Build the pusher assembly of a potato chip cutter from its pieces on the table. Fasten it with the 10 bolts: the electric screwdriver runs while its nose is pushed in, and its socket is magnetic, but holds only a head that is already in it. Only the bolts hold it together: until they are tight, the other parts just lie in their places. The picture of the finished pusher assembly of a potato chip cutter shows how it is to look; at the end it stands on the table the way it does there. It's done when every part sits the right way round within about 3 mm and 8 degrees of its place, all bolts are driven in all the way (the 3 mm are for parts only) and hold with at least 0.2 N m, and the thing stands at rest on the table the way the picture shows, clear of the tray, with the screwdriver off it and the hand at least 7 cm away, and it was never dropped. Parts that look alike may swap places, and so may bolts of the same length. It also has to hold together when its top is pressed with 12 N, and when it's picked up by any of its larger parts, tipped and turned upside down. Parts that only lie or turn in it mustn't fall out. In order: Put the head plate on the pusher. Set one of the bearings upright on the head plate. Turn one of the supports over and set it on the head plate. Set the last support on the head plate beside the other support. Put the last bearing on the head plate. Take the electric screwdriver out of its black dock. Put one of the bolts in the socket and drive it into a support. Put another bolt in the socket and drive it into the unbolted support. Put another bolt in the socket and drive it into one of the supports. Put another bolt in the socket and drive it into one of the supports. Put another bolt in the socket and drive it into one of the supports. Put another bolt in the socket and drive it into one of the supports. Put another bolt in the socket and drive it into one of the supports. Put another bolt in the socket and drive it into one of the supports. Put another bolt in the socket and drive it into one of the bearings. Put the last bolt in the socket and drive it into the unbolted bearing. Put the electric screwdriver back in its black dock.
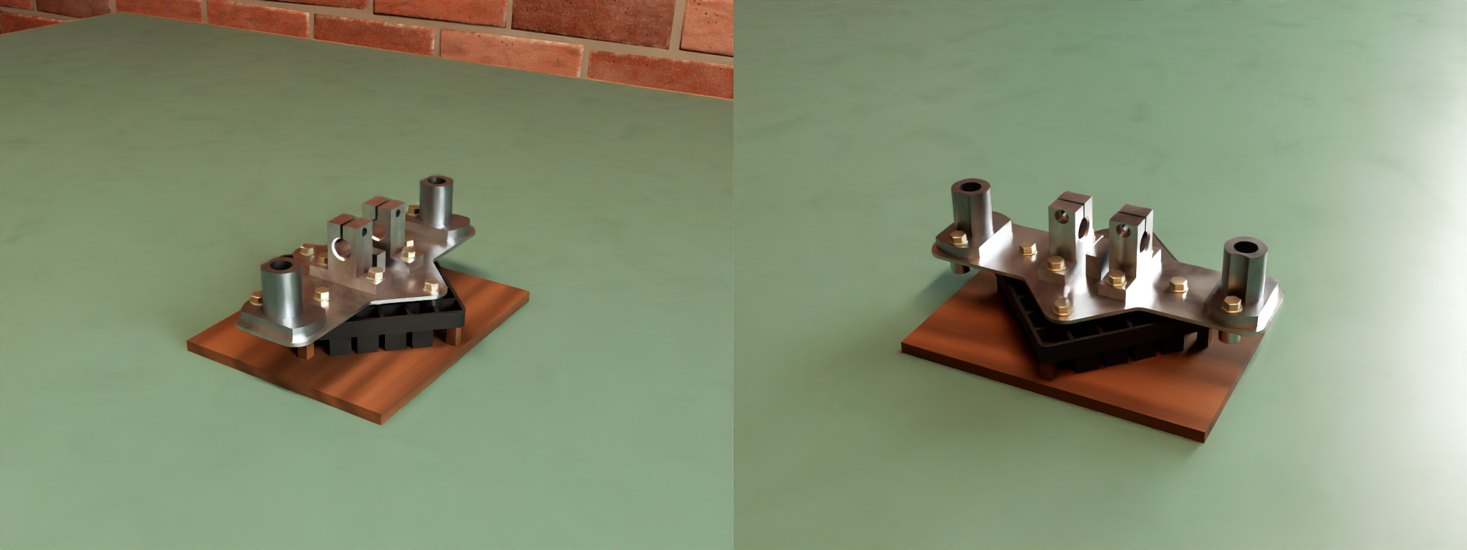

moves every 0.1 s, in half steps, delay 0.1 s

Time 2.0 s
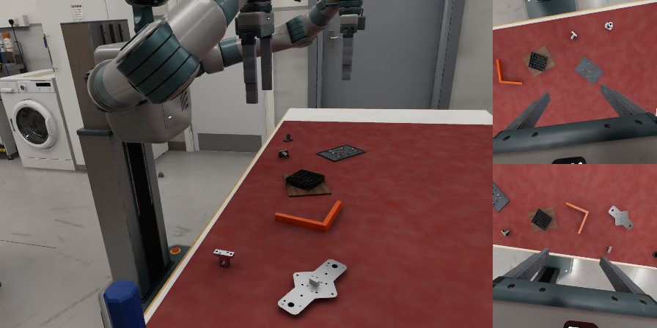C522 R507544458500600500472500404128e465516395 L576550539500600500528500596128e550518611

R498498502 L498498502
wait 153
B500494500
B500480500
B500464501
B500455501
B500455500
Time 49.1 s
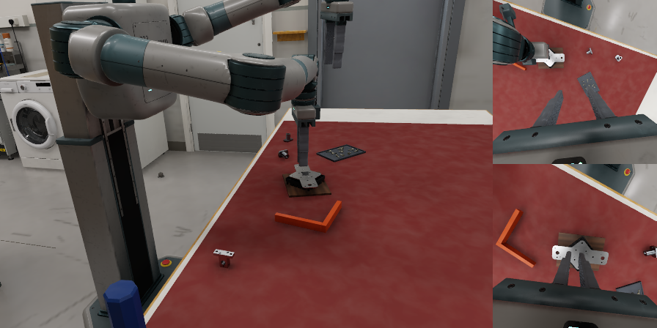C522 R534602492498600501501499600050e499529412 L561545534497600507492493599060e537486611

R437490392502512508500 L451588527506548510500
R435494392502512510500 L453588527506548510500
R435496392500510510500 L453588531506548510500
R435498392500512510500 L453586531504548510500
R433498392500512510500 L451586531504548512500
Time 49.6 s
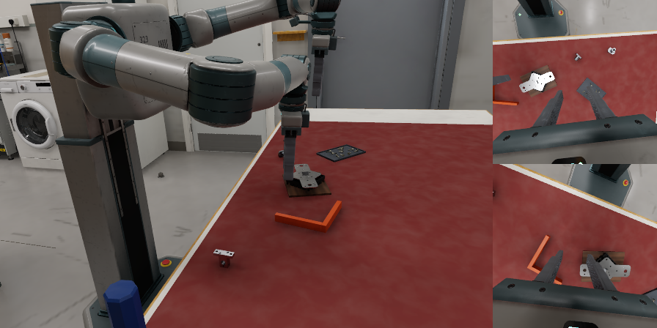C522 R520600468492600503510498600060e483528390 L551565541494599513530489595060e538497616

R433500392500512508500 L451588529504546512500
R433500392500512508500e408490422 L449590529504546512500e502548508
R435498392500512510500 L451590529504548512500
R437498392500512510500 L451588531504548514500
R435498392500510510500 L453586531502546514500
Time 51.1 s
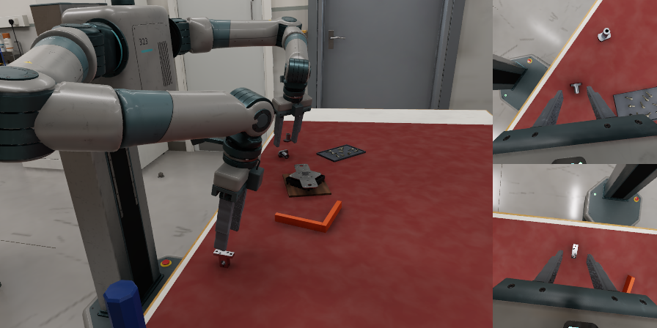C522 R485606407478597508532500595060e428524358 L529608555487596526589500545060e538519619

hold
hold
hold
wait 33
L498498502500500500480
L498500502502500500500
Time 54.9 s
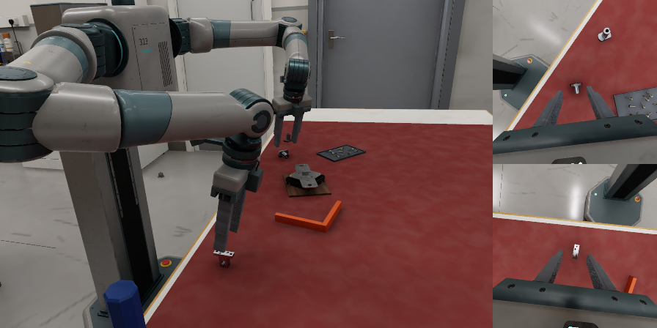C522 R485605407478597507532500595060e428524358 L529608555487596526589500545060e538519619

L500502502504500502500
L500508504514502506500
L500514506522502511500
L500522504532502515500
L500528506539502519500
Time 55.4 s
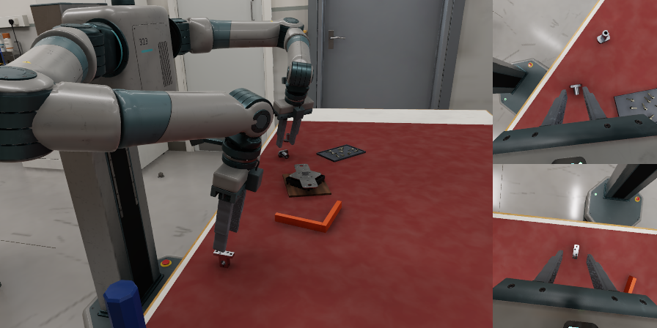C522 R485605407478597507532500595060e428524358 L529610556483592535590500544040e541521611

L500532504536502517500
L500534504528502513500
L500532504516502506500
L500528504
L498522502502502500500
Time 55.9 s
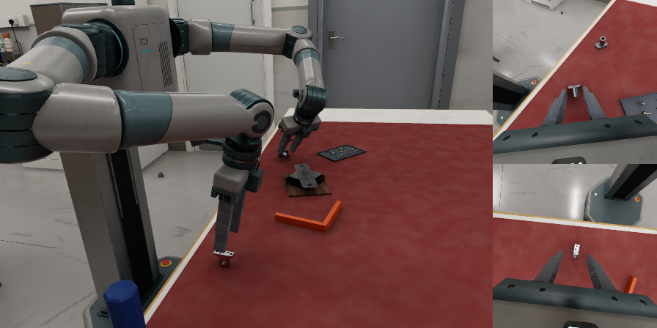C522 R485606407478597507532500595060e428524358 L530617556474579555590500543040e544528596

L500514502
hold
L500500502498500500460
hold
L498498502
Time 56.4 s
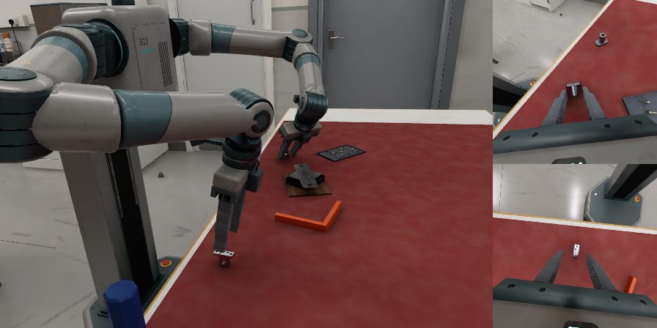C522 R485605407478597507532500595060e428524358 L530620556474579555591500542017e544530596

hold
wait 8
L498496502
L498492502
L502480500500498496500
L508470496498498492500
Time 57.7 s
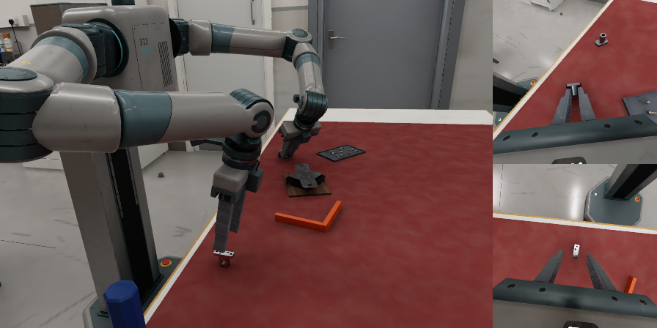C522 R485605407478597507532500595060e428524358 L530619556474579555591500542017e544529596

L520462487492496482500
L533462479485492470500
L547466469479488459500e499456524
L557472460473486451500
L563476454469484447500
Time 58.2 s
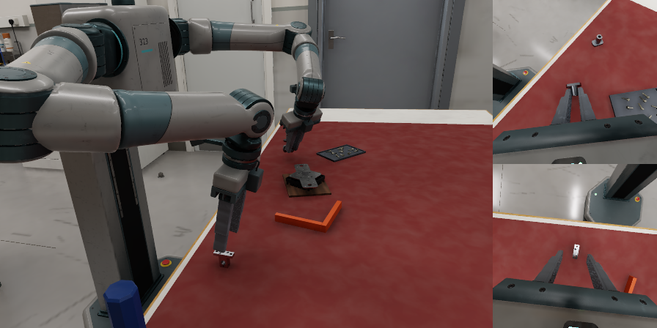C522 R485605407478597507532500595060e428523358 L537612552489588546586486548017e543520601

L565480454465482447500
L565482454463482447500
L565486454461482449500
L567490452459482449500e491508530
L567494454459482451500
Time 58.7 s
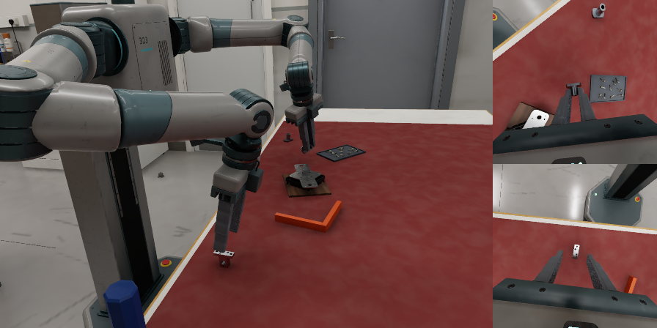C522 R485605407478597507532500595060e428524358 L552608541523595521569469566017e541519609

L565496454457484451500
L565496454455484453500
L565502454453484453500
L563508456451486455500
L563512456451486455500e481578523
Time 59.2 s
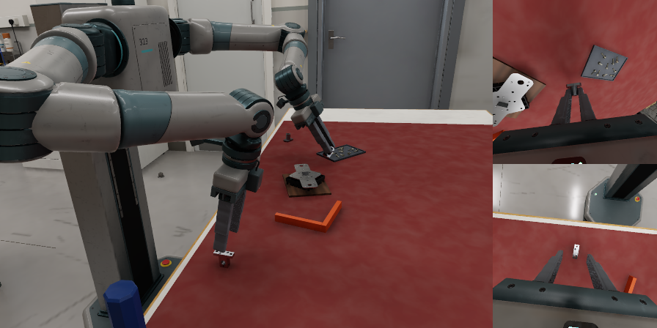C522 R485605407478597507532500595060e428524358 L567608530555583495547474584017e538529615

L561514456449488457500
L557518458451490461500
L549522465455492465500e472584509
L535528475467496473500
L522528483477498481500
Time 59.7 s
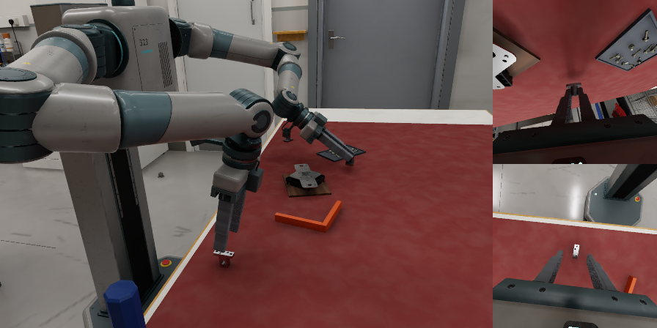C522 R485605407478597507532500595060e428524358 L580612521578557475534495594017e533547618

L510524494
L504516500
hold
hold
hold
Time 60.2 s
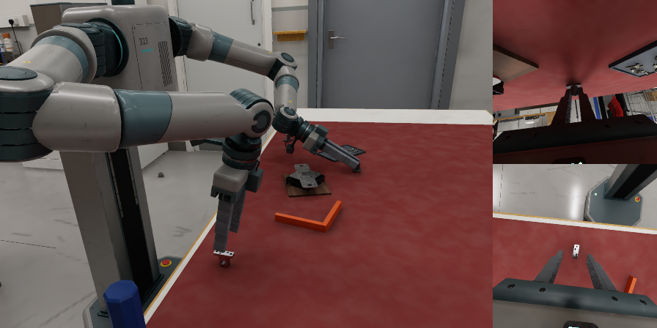C522 R485605407478597507532500595060e428524358 L582616519581551471534500594017e531551618

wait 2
L500498500498500498500
hold
L498500502
L498502502500500500500
hold
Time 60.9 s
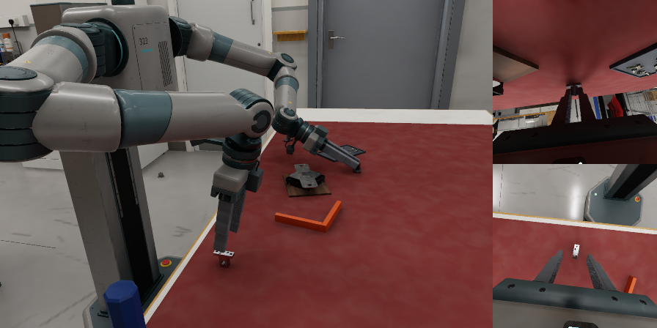C522 R485605407478597507532500595060e428524358 L582617519582550471534500594017e531552618

L498502502
L498502502
L498502502
hold
L498502502
L498498502
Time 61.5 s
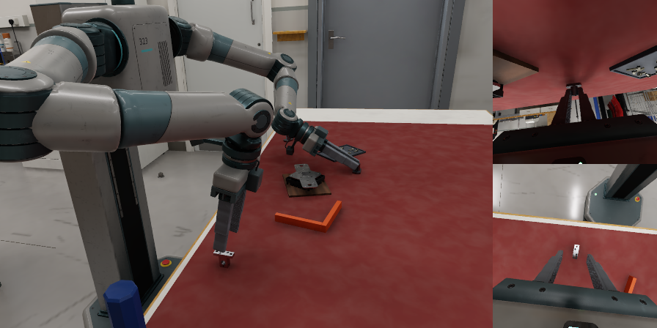C522 R485605407478597507532500595060e428524358 L582617519582550471534500594017e531552618

hold
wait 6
L500498502500500500517
hold
hold
hold
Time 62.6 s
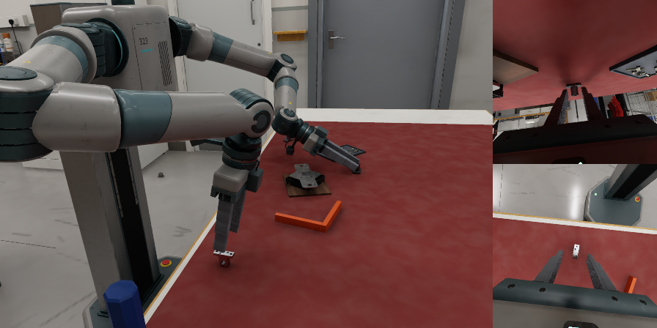C522 R485605407478597507532500595060e428524358 L583617519582550471534500594034e531552618

hold
L496494502
L496490502
L492478502
L490464502502500500500
L488452502510504504500
L488448502518510506500e520442499
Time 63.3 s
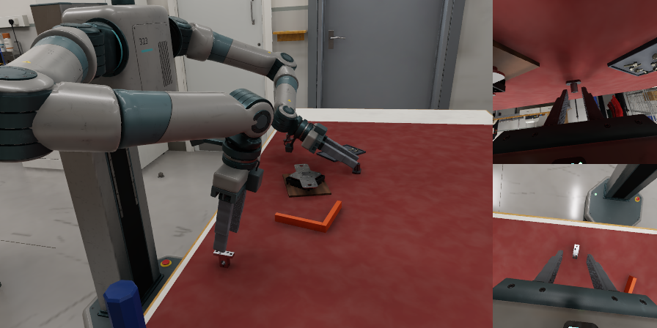C522 R485605407478597507532500595060e428524358 L581613519581550471534499594034e532549619

L492450498530518511500
L496456494540524515526
L500460492547530519500
L498466492551534521500
L498470492549538521500
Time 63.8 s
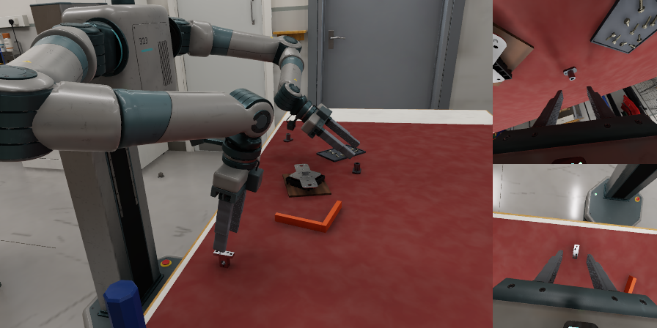C522 R485605407478597507532500595060e428524358 L580602518569568475553476581060e538529615

L498476492547540523500e523398459
L498486492545542523500
L500494494543544523500
L498500492541546525500
L498502494539546527500
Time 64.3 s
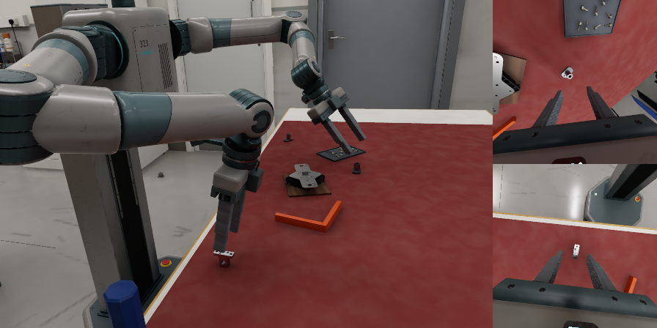C522 R485605407478597507532500595060e428525358 L580600516551584481578464551060e542510607

L496504492535548527500
L496508492533550527500
L496514492529552527500
L496518492527552529500e510496444
L496520494523552529500
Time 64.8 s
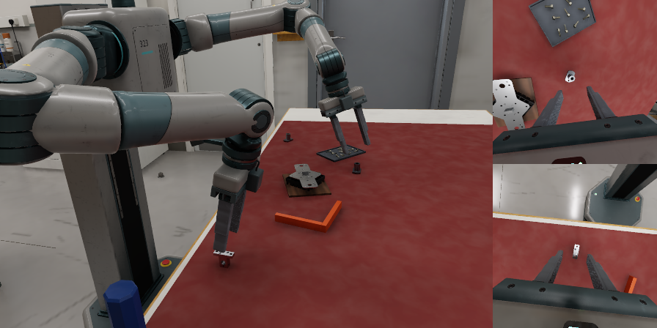C522 R485605407478597507532500595060e428524358 L580602514526596490596475508060e544504595

L496520494521552529500
L494520494517548528500
L496516494513540524500
L498510498506528516500
L498504500502516508500
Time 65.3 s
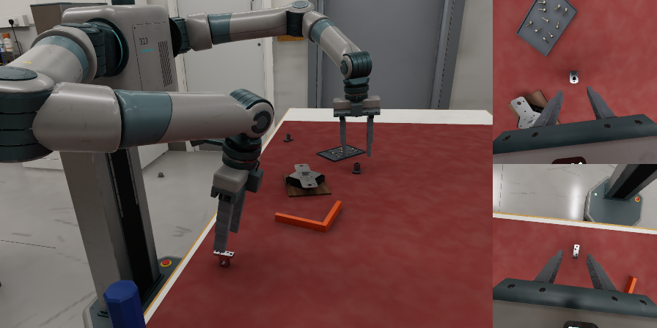C522 R485606407478597507532500595060e428524358 L580606512502600499596498471060e546509585

hold
L498498502500502500500
hold
hold
hold
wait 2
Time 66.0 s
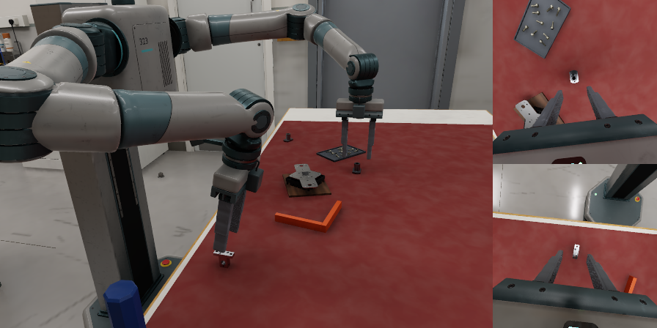C522 R485605407478597507532500595060e428524358 L580607512500600500594500466060e546509585

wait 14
L498498502500500500478
L500500504
L502506510
L507518520
L511530530500502500500
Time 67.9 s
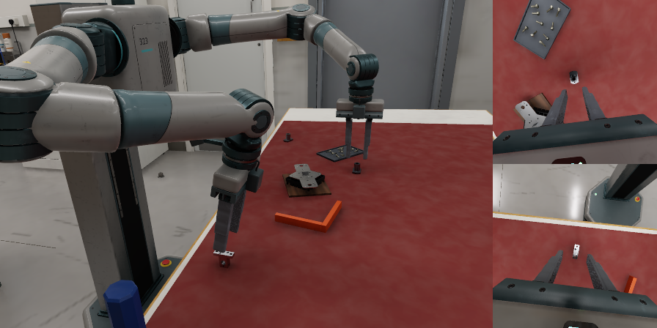C522 R485605407478597507532500595060e428524358 L580608513500600500594500466038e546510585

L513538534e500522510
Re504502502 L511544532500502500500
L507538522
L500534512
L500520506
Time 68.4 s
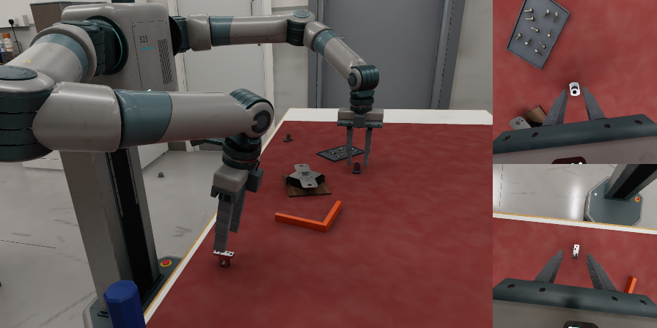C522 R485606407478597507532500595060e428524358 L582617519499600500594501465038e546515587

L500512502
hold
hold
L498498502
L498498502500500500462
hold
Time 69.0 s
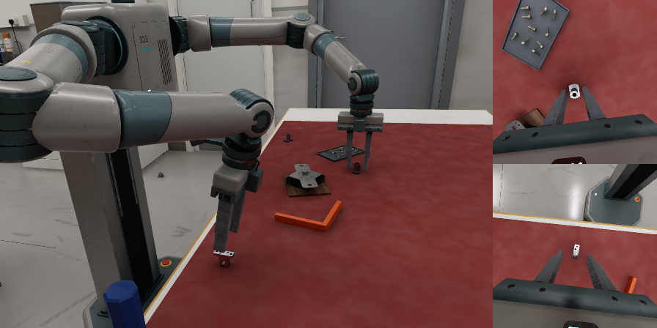C522 R485605407478597507532500595060e428524358 L583619519500600500594500465038e546516587

hold
hold
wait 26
L498496502
L498492502
L498482502
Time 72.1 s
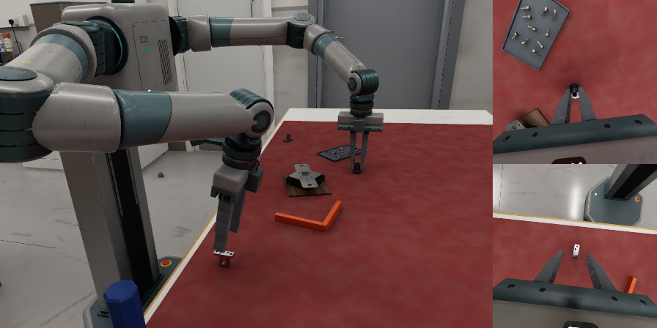C522 R485605407478597507532500595060e428524358 L582619519499600500594501465018e546516587

L496470502500498500500
L490454502500490500500
L482444502500478500500
L472438501500466500500
L462440501500454500500e496456514
